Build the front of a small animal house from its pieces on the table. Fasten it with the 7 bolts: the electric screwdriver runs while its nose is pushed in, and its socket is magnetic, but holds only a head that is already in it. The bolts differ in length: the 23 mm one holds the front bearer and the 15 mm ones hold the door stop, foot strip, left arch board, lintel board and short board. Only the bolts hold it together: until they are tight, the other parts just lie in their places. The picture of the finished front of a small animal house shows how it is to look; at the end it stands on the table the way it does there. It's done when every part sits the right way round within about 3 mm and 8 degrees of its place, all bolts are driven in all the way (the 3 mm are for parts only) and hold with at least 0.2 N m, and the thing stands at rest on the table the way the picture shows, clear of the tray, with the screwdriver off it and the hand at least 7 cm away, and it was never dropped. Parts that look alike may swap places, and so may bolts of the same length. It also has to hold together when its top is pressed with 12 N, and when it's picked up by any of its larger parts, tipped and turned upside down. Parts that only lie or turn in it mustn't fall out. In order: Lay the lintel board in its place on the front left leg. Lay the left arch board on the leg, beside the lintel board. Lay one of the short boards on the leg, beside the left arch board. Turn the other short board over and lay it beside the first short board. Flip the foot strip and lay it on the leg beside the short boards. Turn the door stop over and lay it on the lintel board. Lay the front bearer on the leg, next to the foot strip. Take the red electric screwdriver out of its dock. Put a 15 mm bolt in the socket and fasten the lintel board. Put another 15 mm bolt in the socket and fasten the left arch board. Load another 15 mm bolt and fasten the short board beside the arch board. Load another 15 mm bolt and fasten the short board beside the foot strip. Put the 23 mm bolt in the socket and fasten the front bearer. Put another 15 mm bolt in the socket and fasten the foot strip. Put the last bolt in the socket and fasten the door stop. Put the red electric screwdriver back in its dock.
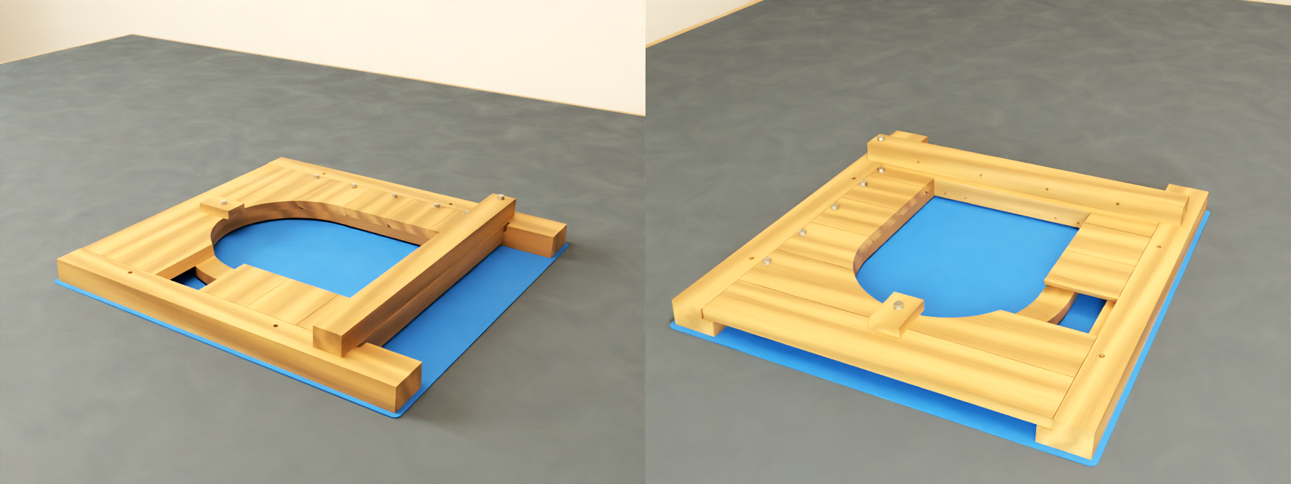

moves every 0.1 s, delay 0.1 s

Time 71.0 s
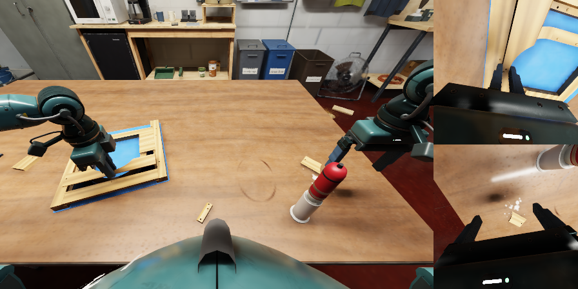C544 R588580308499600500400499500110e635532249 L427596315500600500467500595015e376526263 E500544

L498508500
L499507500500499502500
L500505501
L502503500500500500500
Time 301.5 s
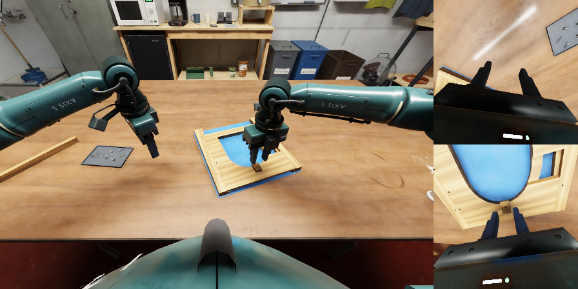C544 R535595328500600498594501533031e602534295 L453587330499600501436499577060e393546288 E500544

R500481501
R500487501
R500492501
hold
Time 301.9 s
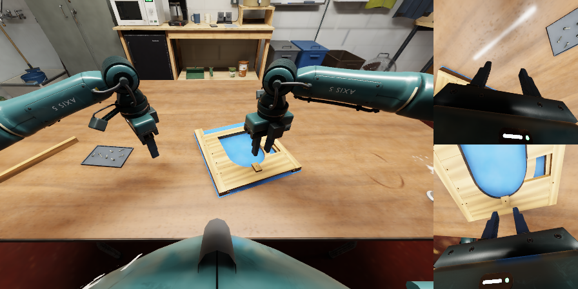C544 R535586328500600498595501533031e602531295 L453587330499600501436499577060e393546288 E500544

hold
hold
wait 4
B501503500
B504510500
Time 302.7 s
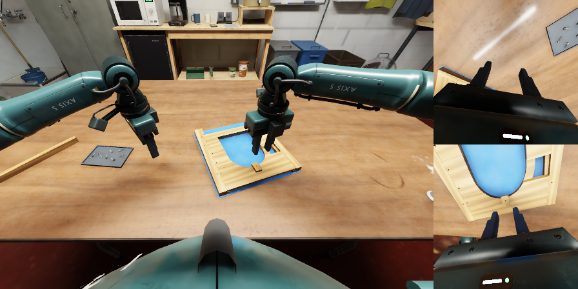C544 R535586328500600498594500533031e602530295 L453587330499600501436499577060e393546288 E500544

B508518500
B511524500
B513528500
B514531500
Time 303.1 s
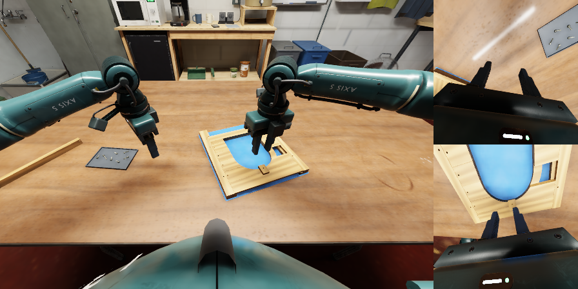C544 R535586328500600498594501533031e602530295 L453587330499600501436499577060e393546288 E500544

B514533500
B513532500
B512529499
B511524499
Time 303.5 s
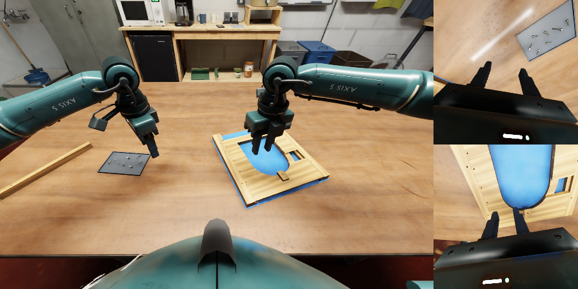C544 R535586328500600498594500533031e602530295 L453587330499600501437499577060e393546288 E500544

B509519500
B505512500
hold
hold
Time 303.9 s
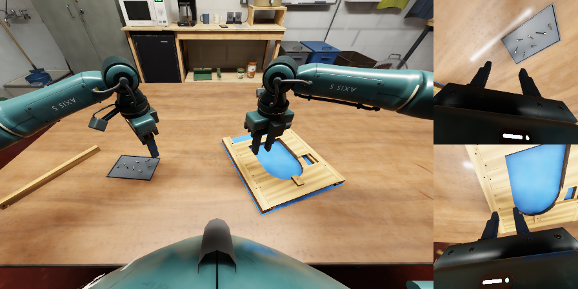C544 R536586328501600498594500533031e602530295 L453587330499600500436499577060e394546288 E500544

hold
hold
hold
hold
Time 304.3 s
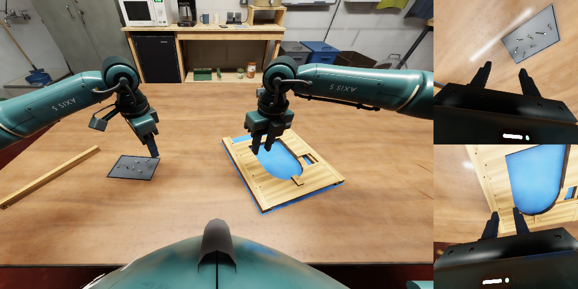C544 R535586328500600498594500533031e602530295 L453587330499600501436499577060e393546288 E500544

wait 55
L497500499
L492501498500499500500
L482502495500498500500
L472503493500498500497
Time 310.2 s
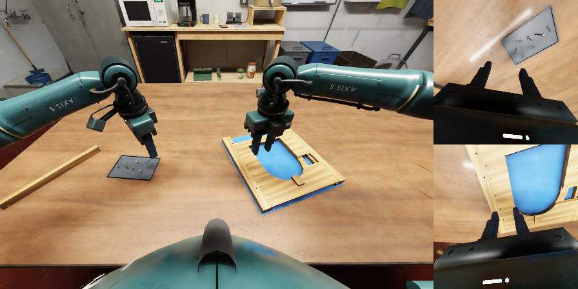C544 R535586328500600498594500533031e602530295 L451587330499600501436499577060e392546287 E500544

L462504492500497500500
L456505491500496500497
L453505489500496500500
L453505487500496500497
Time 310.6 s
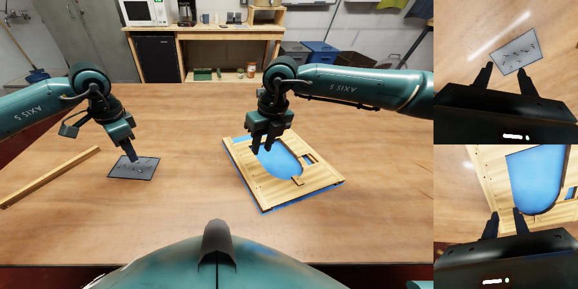C544 R535586328500600498594501533031e602530295 L436588326499600501433499574054e382546276 E500544

L453506487500495500500
L452506488499495500496
L451505489499496500500
L451504489500496500497
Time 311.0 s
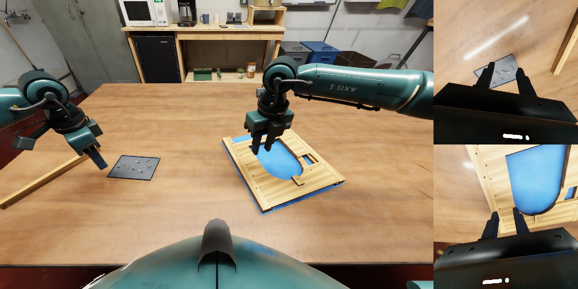C544 R535586328500600498594501533031e602530295 L415591321500600500428500569047e373545259 E500544

L452504489500496500500
L453504489500496501500
L454504489500496501500
L453504488500495500497
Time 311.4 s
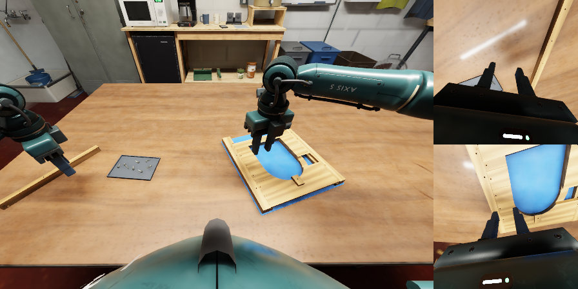C544 R535586328500600498594501533031e602530295 L394593316500600500424500565044e369542246 E500544

L452504488500495500500
L452504489500496501497
L457506490500497501500
L463510491500497500500
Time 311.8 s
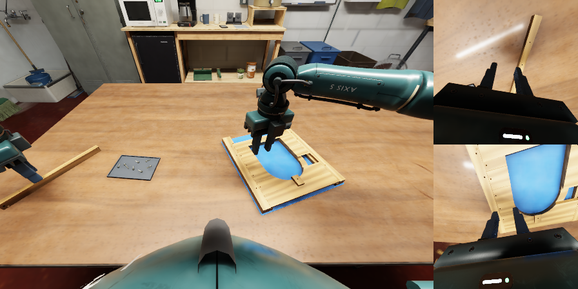C544 R535586328500600498594501533031e602530295 L373594311499600500420499559038e368539237 E500544

L473513493500497500500
L483514495
L491512497
L497510499500500500503
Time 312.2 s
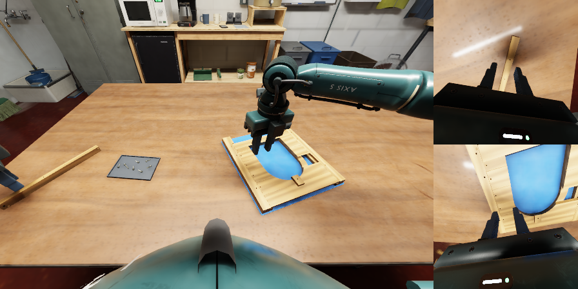C544 R535586328500600498594500533031e602530295 L361600308500600500417500556038e368538234 E500544

L500506500
L500502501500500500497
L500500500
hold
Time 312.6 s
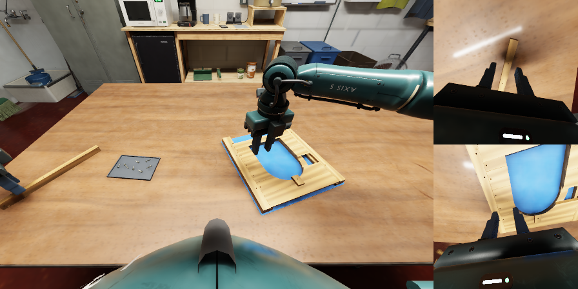C544 R535586328500600498594500533031e602530295 L360602308500600500417500556039e368538234 E500544

hold
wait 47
L500502500
L499504501
L499507502
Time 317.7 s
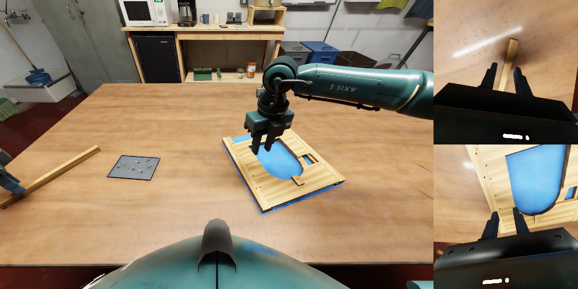C544 R535586328500600498594500533031e602530295 L360603308500600500417500556036e368538234 E500544

L499511502
L498512501501499501500
L498511500
L500507500500500500500
